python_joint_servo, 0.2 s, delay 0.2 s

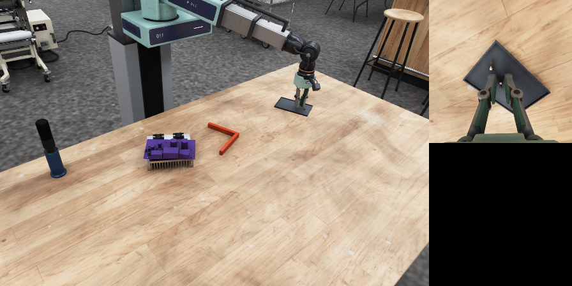R joints -27 77 117 117 -1 -75 -130, 659 305 28, 4 -1 -100, -37 -93 0, 14. Torso joints 685. Base. Camera 1345 -762 723, -60 52 -61, 63 78 4
arm.servo_j([-0.477, 1.337, 0.117, 0.117, -0.022, -1.310, -2.274])
arm.gripper.move(0.014)
torso.move(0.685)
base.move(0.000, 0.000, 0.000)

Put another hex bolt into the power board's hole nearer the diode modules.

arm.servo_j([-0.477, 1.319, 0.119, 0.119, -0.022, -1.292, -2.273])
